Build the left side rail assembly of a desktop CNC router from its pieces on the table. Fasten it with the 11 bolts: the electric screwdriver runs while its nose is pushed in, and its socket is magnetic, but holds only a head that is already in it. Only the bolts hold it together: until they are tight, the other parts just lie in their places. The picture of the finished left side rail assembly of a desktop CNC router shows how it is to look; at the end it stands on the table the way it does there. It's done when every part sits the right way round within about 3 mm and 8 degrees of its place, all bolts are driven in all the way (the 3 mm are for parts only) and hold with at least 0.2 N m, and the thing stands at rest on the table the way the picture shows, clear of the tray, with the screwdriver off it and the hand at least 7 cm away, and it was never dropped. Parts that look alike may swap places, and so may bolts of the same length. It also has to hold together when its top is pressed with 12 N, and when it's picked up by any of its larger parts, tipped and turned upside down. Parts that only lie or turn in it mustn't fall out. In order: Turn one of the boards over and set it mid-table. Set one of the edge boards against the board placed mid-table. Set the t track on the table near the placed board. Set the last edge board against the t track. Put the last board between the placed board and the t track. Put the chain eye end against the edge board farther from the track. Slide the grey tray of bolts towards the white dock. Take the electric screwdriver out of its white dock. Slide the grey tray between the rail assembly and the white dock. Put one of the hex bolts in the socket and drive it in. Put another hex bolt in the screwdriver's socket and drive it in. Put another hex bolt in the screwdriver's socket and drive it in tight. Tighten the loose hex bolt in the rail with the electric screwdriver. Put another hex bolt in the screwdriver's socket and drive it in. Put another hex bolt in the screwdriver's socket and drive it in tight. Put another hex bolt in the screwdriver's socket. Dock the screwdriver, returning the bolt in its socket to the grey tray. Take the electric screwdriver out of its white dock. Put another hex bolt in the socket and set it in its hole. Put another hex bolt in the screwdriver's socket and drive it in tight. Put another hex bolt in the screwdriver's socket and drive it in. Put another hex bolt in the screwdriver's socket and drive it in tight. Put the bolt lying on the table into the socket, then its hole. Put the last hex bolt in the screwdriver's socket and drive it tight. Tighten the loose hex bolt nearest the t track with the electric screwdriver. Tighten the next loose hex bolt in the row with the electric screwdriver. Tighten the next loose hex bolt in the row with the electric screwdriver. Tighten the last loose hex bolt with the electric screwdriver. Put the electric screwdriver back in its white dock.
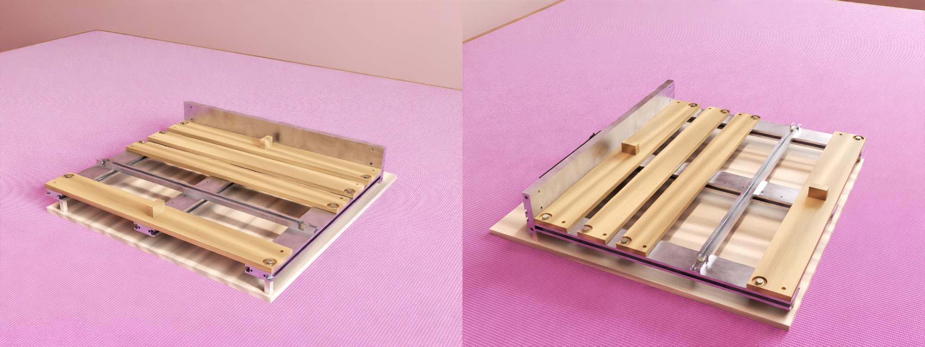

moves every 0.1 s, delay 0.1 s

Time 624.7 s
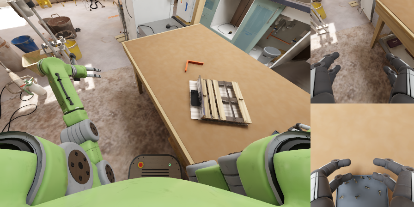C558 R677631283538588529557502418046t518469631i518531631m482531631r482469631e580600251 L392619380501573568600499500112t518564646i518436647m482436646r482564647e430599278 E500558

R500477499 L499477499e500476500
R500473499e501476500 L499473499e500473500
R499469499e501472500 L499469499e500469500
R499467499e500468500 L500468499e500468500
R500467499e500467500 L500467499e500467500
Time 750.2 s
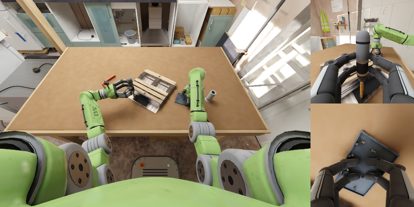C558 R558667363500600503518503402009t518487630i518512630m482513630r482487630e552620286 L459630362595501533533502405023t518520645i518481645m482481646r482520646e436623271 E500558

L500505500
L500506499
Rr500500501 Lt500471486r500456474
Lm500543474
Rm500501502
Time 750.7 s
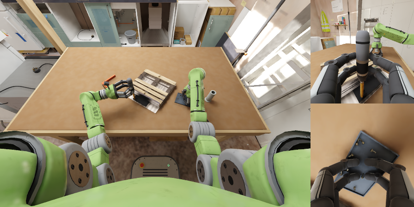C557 R558667363500600503518503402009t518487630i518512630m482513630r482487630e551620287 L458631363595500533533503406023t519520645i518481645m482481645r482520646e436623272 E500558

hold
Lr500457474
hold
hold
L500504499
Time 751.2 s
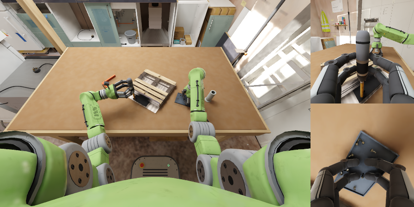C557 R558667363500600503518503402009t518487630i518512630m482513631r482487631e552620287 L458631363595500533533503406023t519520645i518481645m482481645r482520646e436623272 E500558

L500505499
Rm500501501
Rt500502500i500498500m500498500r500503500 Lm500542474
Rt500505500i500495500m500495500r500505500 Lr500456474
Rr500505500 L501504499
